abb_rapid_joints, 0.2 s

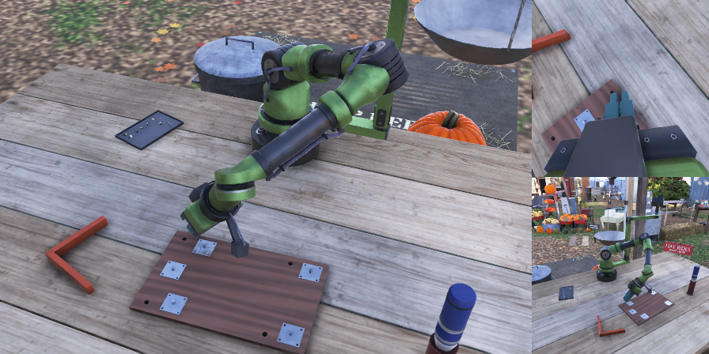R joints -57 65 -71 105 12 73 71, 365 -51 804, -23 -51 -83, -91 42 -1, 7. Camera 966 331 1502, -72 -29 -64, -36 93 -1
MoveAbsJ [-57.1,65.3,-71.3,105.5,11.5,73.5,71.1], vmax, fine, tool0;
g_MoveTo 6.7;

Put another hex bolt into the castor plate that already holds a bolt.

MoveAbsJ [-56.6,65.7,-70.6,105.4,12.2,73.0,71.1], vmax, fine, tool0;
g_MoveTo 7.7;
